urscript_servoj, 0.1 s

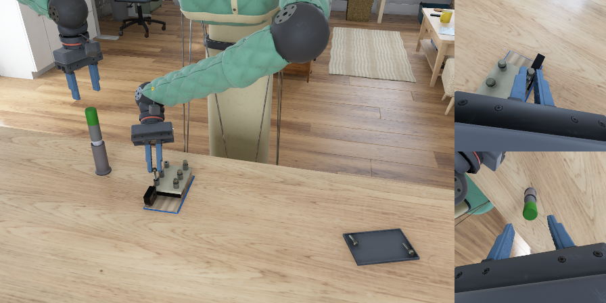R joints 84 63 -105 130 -106 77 0, 557 -268 265, 0 0 -100, 94 -34 0, 56. L joints 74 7 -125 107 25 -101 -43, 609 -72 85, 72 29 -63, 34 -94 -5, 14. Torso joints 855. Base. Camera 1413 334 721, -81 -21 -55, -24 97 0
servoj([1.4603, 1.0939, -1.8262, 2.2763, -1.8510, 1.3373, 0.0014]) # right
rq_move(126) # right
servoj([1.2855, 0.1309, -2.1790, 1.8653, 0.4374, -1.7566, -0.7544]) # left
rq_move(224) # left
set_torso([0.855])
set_base([0.000, 0.000, 0.0000])

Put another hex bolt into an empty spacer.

servoj([1.2837, 0.1300, -2.1799, 1.8622, 0.4357, -1.7539, -0.7544]) # left
rq_move(237) # left
set_base([0.000, 0.000, -0.0002])
